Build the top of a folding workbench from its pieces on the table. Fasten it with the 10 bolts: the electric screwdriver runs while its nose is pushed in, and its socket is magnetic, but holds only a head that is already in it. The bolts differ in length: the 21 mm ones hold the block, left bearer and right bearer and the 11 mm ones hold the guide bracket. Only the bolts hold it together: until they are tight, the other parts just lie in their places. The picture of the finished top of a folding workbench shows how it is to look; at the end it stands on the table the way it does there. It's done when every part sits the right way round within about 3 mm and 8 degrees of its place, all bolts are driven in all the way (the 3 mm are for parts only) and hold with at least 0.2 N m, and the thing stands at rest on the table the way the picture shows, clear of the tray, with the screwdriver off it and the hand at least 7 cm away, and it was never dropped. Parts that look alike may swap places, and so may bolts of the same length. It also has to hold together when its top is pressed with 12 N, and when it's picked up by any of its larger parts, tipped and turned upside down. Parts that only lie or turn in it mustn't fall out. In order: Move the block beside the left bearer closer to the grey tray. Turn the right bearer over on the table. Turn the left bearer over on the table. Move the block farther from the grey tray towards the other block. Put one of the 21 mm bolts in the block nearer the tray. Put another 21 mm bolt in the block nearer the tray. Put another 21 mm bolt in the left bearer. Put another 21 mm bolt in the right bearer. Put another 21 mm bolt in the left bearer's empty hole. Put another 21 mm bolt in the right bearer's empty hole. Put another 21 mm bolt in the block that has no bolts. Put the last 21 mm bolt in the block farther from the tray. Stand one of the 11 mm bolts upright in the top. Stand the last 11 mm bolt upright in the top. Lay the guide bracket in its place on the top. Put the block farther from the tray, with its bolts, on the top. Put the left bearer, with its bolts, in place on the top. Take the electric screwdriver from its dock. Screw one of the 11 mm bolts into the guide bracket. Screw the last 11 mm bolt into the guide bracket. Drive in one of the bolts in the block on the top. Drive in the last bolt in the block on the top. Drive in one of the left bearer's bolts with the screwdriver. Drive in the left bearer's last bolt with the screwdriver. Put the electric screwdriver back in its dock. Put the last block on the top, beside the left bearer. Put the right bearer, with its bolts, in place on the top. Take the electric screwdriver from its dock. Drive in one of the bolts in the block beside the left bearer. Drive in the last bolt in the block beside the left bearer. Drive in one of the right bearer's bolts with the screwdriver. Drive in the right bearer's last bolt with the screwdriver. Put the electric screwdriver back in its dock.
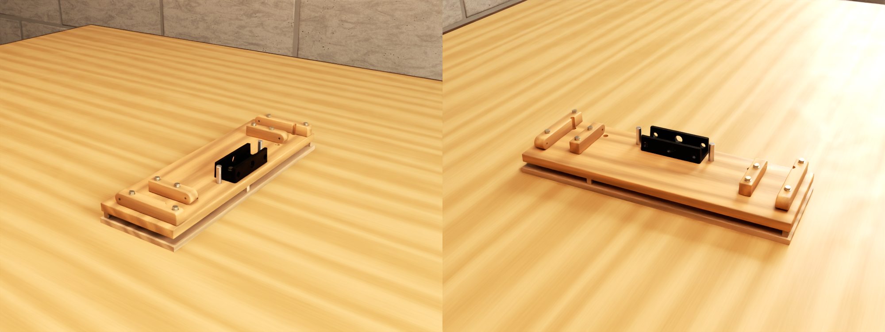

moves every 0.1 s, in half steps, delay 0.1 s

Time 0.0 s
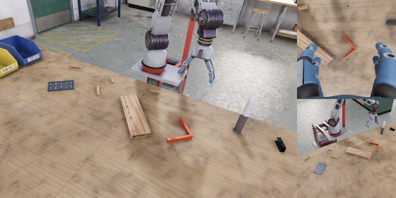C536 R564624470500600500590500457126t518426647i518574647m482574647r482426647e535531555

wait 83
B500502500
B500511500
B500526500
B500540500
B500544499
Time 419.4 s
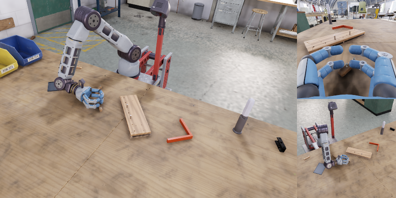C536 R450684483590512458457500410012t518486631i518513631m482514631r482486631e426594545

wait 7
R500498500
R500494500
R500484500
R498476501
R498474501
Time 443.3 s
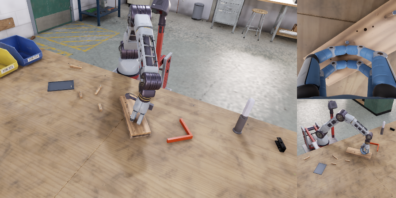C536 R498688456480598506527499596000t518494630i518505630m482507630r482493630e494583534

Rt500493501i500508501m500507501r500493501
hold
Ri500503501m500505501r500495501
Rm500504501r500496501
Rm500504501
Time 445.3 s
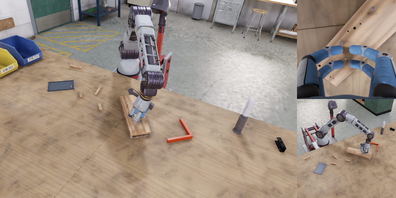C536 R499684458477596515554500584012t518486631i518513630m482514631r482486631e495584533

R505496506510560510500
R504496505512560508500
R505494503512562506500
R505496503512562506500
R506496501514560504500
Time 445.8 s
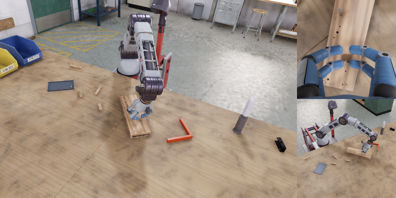C536 R500682460483592535590500543012t518486631i518513630m482514631r482486631e494592525

R506498501514560502500
R504498499513562500500
R503496498514562499500
R502496496516562498500
R502496496515560496500
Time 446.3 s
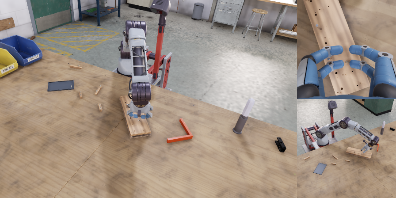C536 R502681460509586550598500483012t518486631i518513630m482514631r482486631e487600518

R505496496512560496500
R505498496512562493500
R502496496511562491500
R499496493510562490500
R501496494510560490500
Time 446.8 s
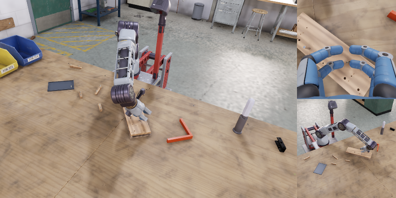C536 R504680459538580547578501437012t518486631i518513630m482514631r482486631e480598519

R499498496508560488500
R498496497506562488500
R496494495504562486500
R495496497503562488500
R493498495503560488500
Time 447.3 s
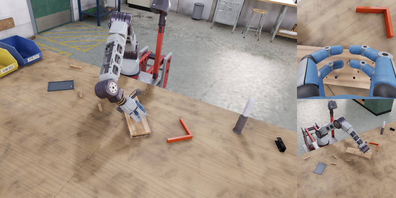C536 R505679457566571523532500405012t518486631i518513630m482514631r482486631e472590526

R495498497500558487500
R495502497500554487500
R496502498500546490500
R496506498499534493500
R498504501498520497500
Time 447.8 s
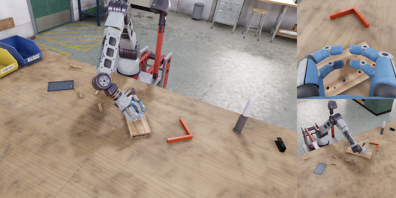C536 R504679455576563487483501401012t518486631i518513630m482514631r482486631e468580536

R500506503499508498500
hold
hold
hold
hold
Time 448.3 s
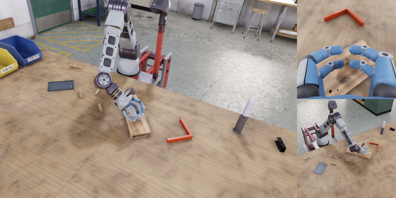C536 R504679455576562480474500403012t518486631i518513630m482514631r482486631e468579538

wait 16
R503502498
R508506497500502500500
R510512497
R513516497500502500500
R510516497500502500500
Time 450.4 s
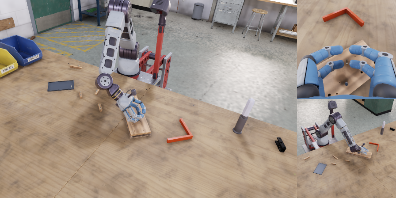C536 R505681454576562479473500404012t518486631i518513630m482514631r482486631e469579537

R506510498
R502506499
hold
hold
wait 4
R499506498e501510504
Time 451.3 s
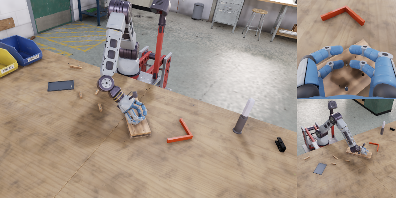C536 R507683454576562478472500404012t518486631i518513630m482514631r482486631e469580536

R499512498
hold
hold
hold
hold
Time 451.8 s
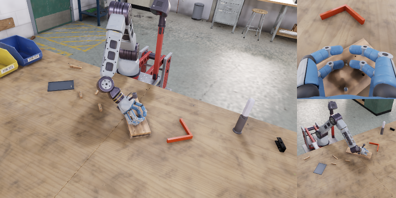C536 R506684454576562478472500404012t518486631i518513630m482514631r482486631e469582536

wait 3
Rt500503500i500497500m500497500r500503500
Rt500505500i500495500m500495500r500505500
hold
Rt500504500i500495500m500495500r500505500
Rt500504500i500495500m500495500r500505500
Rt500504500i500495500m500501500r500501500
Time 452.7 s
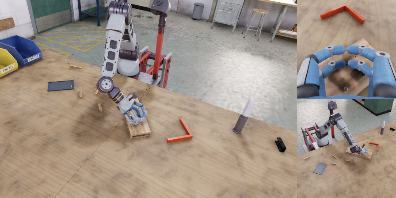C536 R506684454576562478472500404002t518491631i518509631m482510631r482491631e469582536

Rt500502500i500499500m500499500
Rt500500499i500497498m500496498r500504498
R500502500t500502497i500495496m500494497r500506497
hold
Rt500503498i500495497m500493497r500507497
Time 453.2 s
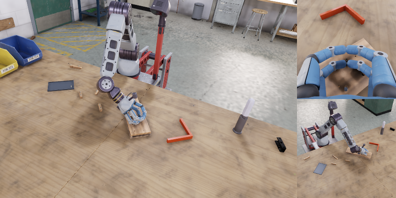C536 R506684454576562478472500404000t518493631i518506630m482509631r482492631e469582536

hold
hold
hold
hold
R500496500501500502500
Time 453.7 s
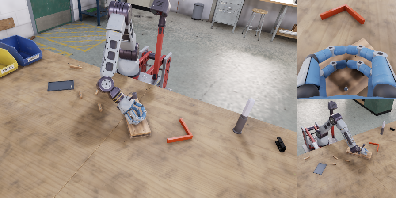C536 R506684454576562478472500404000t518493630i518505630m482507630r482493631e469582536

R500490500500498503500
R500486497502492509500
R498486494504484515500
R495488491505474522500
R494492492504468530500
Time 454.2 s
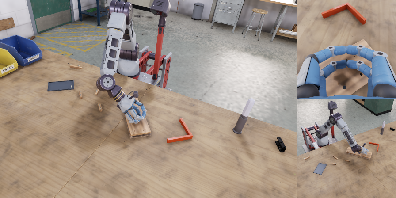C536 R506682453573567484478500402000t518493630i518505630m482507631r482493631e470581537

R493496491502466534500
R493496491500464536500
R494498492499464537500
R493496495496464537500
R493498495495464535500
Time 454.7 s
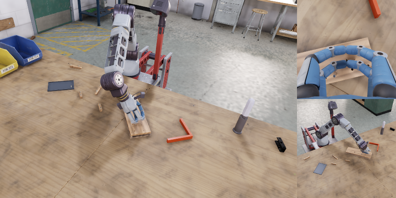C536 R503681452551586505509500400000t518493630i518505630m482507631r482493631e476584533

R495502497492462535500
R493502495489462534500
R492502496486464534500
R492504499485464532500
R491504502484464531500
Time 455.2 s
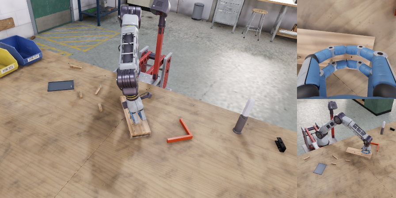C536 R500682451520598509542500409000t518493630i518505630m482507631r482493631e483585533

R490506500484470525500
R492508499486476518500
R494508499490484513500
R497506500495492507500
R500504500
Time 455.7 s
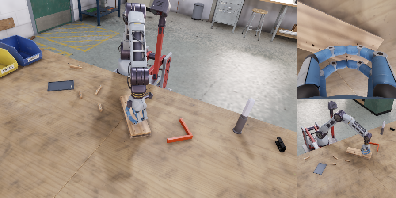C536 R498684451498600499563500422000t518493630i518505630m482507631r482493631e488581537

R500502500498500501500
hold
R500500500500500500500
hold
hold
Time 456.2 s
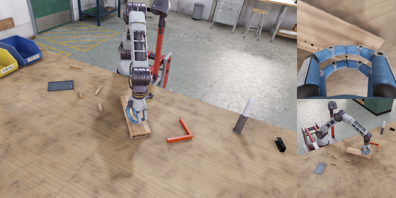C536 R498684451497600498564500423000t518493630i518505630m482507631r482493631e488581537

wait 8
R497504500
R497508500
R496512498
R498512497
hold
